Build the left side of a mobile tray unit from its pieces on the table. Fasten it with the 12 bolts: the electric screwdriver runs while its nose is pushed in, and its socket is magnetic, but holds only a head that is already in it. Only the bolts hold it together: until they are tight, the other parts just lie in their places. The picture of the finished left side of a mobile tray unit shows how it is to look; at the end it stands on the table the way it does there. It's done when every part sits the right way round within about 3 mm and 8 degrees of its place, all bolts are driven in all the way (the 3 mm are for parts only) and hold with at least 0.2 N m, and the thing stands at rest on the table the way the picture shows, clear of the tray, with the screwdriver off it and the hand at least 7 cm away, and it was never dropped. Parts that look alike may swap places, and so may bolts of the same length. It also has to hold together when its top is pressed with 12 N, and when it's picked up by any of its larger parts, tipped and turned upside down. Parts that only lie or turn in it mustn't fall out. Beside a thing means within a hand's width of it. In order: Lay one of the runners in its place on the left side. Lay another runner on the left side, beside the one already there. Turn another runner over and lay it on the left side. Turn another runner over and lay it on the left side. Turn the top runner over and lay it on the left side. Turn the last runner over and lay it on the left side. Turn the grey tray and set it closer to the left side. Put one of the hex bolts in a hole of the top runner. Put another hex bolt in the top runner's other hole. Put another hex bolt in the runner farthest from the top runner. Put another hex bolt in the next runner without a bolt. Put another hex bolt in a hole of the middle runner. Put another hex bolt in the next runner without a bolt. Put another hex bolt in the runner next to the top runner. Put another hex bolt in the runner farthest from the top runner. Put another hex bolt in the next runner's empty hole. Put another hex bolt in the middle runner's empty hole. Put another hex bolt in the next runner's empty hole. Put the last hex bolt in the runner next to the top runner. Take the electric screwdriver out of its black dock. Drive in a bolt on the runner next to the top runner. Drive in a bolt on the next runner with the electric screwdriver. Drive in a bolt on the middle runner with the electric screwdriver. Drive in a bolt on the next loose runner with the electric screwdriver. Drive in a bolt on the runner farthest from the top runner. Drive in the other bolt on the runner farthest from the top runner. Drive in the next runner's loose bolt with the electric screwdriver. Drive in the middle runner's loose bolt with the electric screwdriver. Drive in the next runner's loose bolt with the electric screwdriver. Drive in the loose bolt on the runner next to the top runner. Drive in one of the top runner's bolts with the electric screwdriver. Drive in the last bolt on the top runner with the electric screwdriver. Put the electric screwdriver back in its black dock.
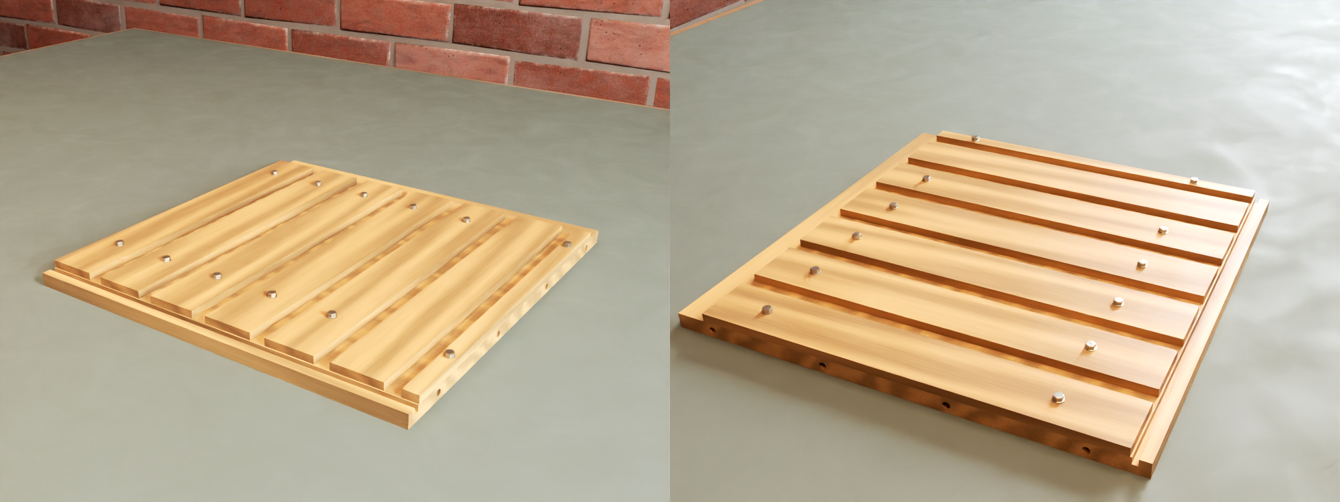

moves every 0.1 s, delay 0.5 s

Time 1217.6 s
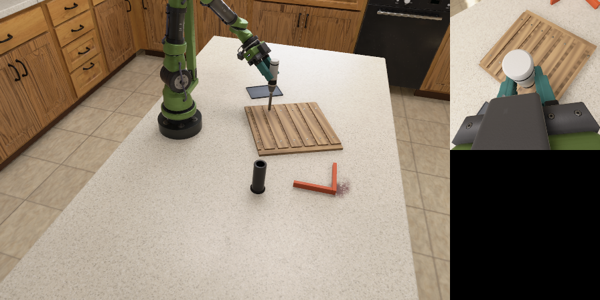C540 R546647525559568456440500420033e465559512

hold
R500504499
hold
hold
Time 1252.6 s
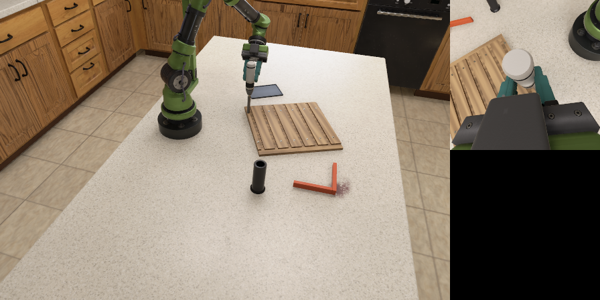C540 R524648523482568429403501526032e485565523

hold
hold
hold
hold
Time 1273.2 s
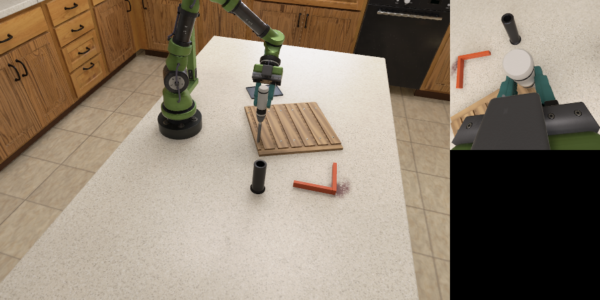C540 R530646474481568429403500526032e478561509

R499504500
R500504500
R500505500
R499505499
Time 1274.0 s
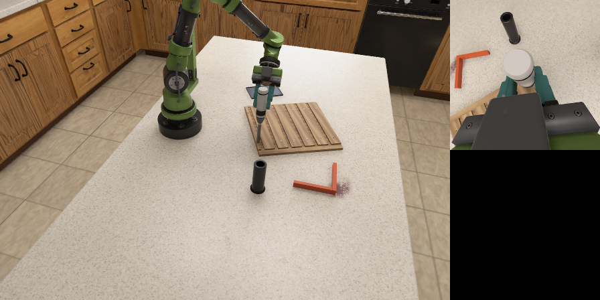C540 R530647475481568429403500526032e479561509

hold
hold
hold
R500504499
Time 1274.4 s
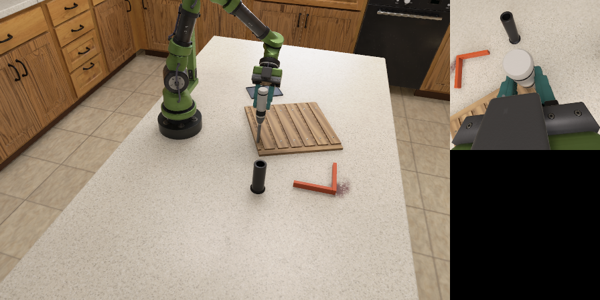C540 R530647475481568429403500526032e479561509

hold
hold
R499504500
hold
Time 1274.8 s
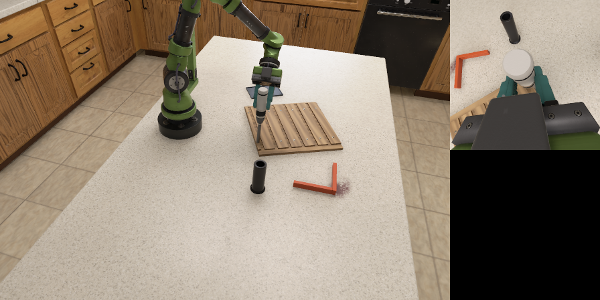C540 R530648475481567429403500526032e479562509

hold
hold
R500504499
hold
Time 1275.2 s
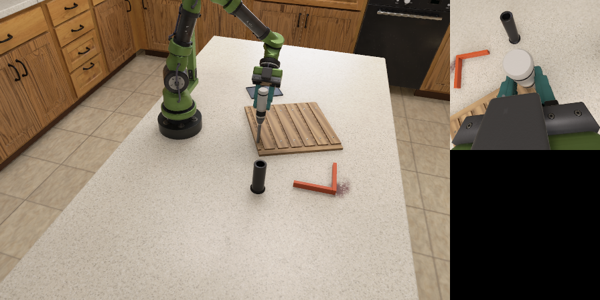C540 R530648475481568429403500526032e479562509

hold
R499504499
hold
R499504500
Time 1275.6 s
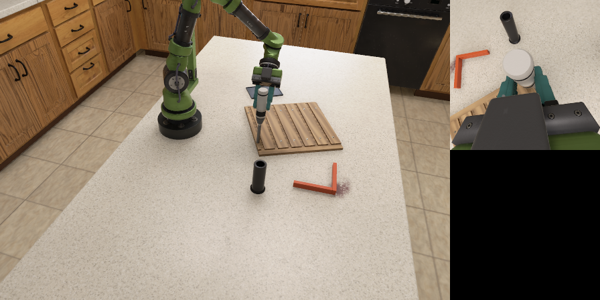C540 R530648475481567429403500526032e480562509

hold
R499504500
R499505499
hold
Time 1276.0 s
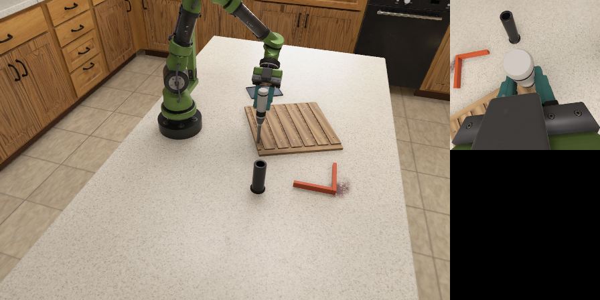C540 R530648474481568429403500526032e480562509

hold
hold
hold
hold
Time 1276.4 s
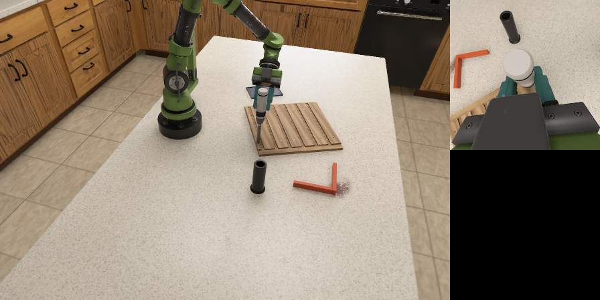C540 R530648475481567429403500526032e480562509

hold
hold
hold
hold
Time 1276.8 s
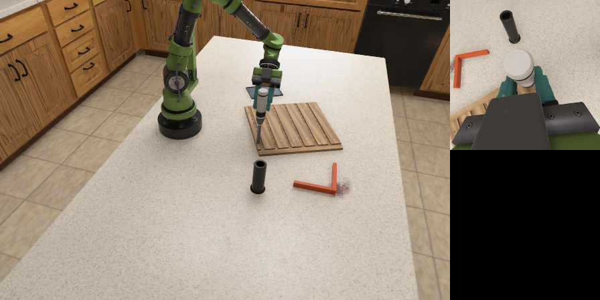C540 R530648475481568429403500526032e480562509

hold
hold
hold
hold
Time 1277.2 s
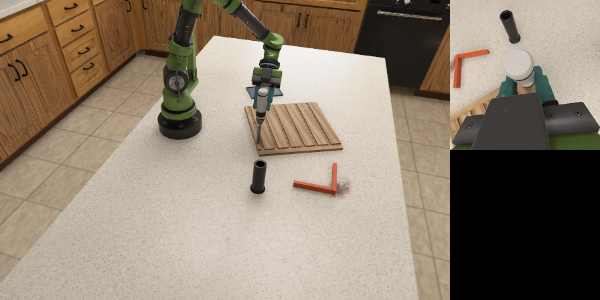C540 R530648475481568429403500526032e480562509

hold
hold
hold
hold
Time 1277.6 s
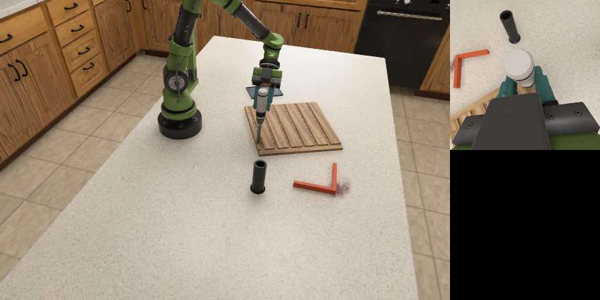C540 R530648475481568429403500526032e480562509

hold
hold
hold
hold
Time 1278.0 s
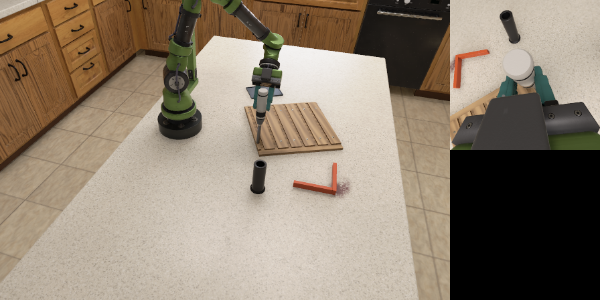C540 R530648475481568429403500526032e480562509

hold
hold
hold
hold
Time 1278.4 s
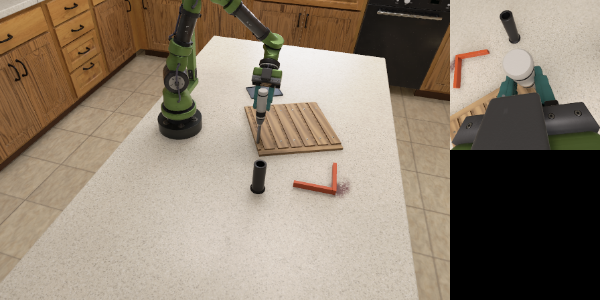C540 R530648475481568429403500526032e480562509

hold
hold
R499502500
R500500500500498500500
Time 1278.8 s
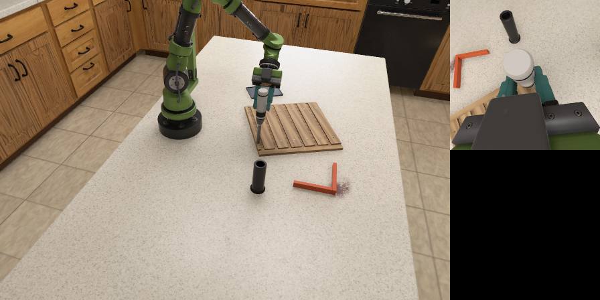C540 R530648475481568429403500526032e480562509

R500497499500497500500
R500496499500497500500
R499496499
R500494500
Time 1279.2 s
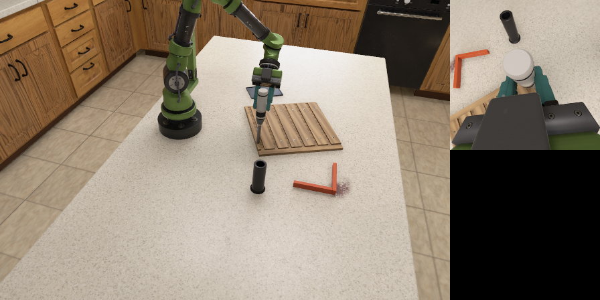C540 R530648475481567429403500526032e480562509

R500492500
R501493501
R501495501
R500497500
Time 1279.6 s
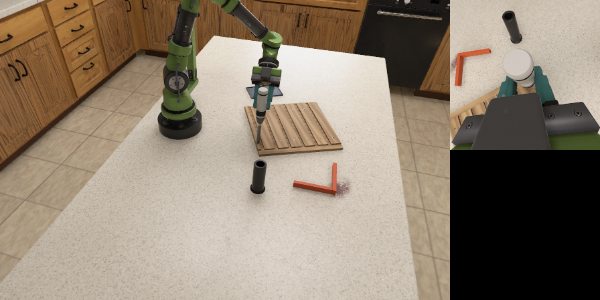C540 R530647474484568428402500522032e478561509

hold
hold
hold
hold
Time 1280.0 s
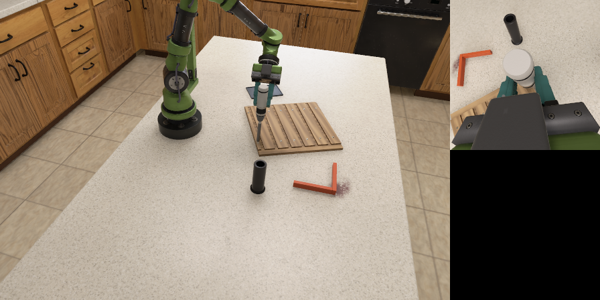C540 R530645475484568428403500522032e476561509

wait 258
R500495500
R500490498
R499482491500499500500
R499476483500498500500
R498472473500496500500
R497471465500495500500
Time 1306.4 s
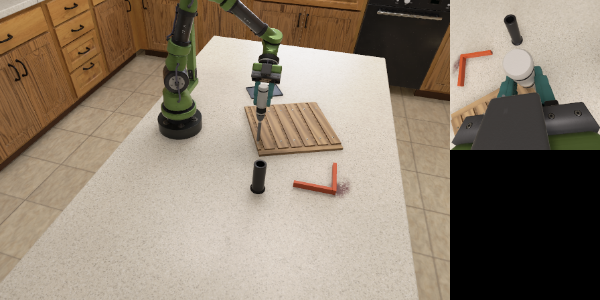C540 R530644474483567428403500522032e476561509

R496472457500495500500
R496474452499494500500
R495476449499493500500
R495478448499493500500
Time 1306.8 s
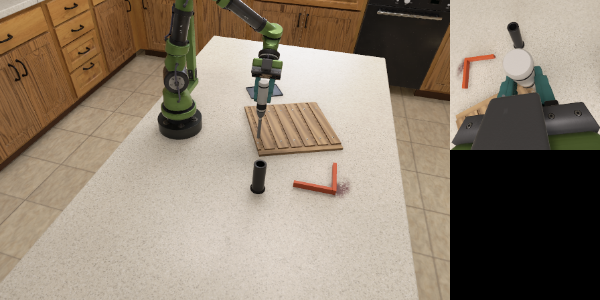C540 R529636469485568428402500520032e469559507

R496482448500494499500
R497487451500494499500
R498494460499495500500
R499499471499496500500
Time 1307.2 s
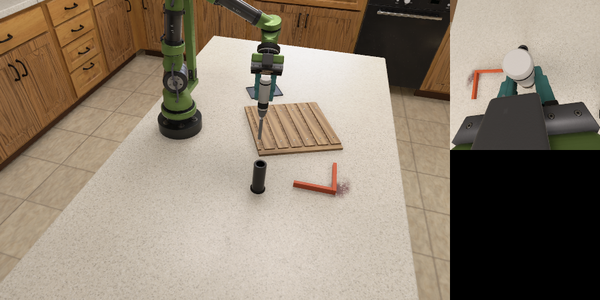C540 R528625450491568427401500512032e460558504

R500503483
R500504493500499500500
R501503498
hold
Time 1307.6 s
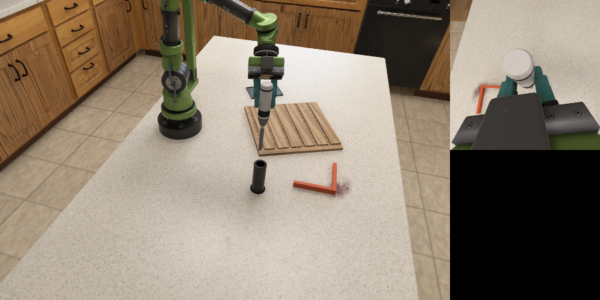C540 R526618429498568427400500503032e460558503

hold
hold
hold
hold
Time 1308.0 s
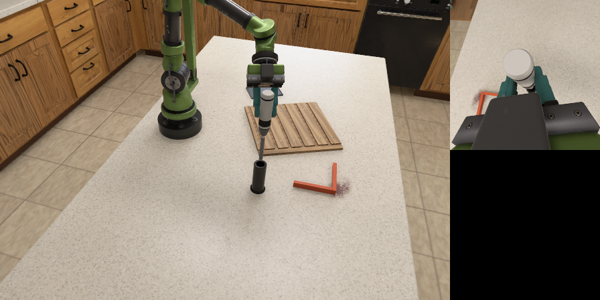C540 R526620422500568427400500500032e462558502

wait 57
R500500500
R500504500
R500510500
R500517501
R500524501
R501531501
R501535501
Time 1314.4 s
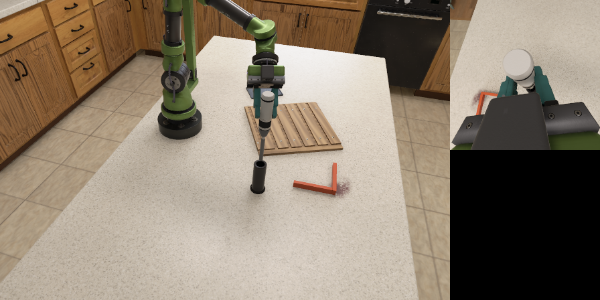C540 R526620422500568427400500500032e462558502

R500535501
R499532501
R499526501
R500520501
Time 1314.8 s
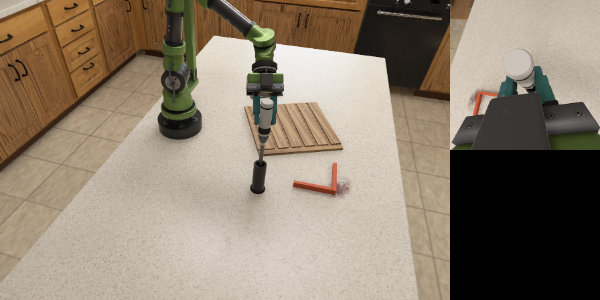C540 R526629423500568427400500500032e466559501

R500515501
R500509500
R500506500
R500503500
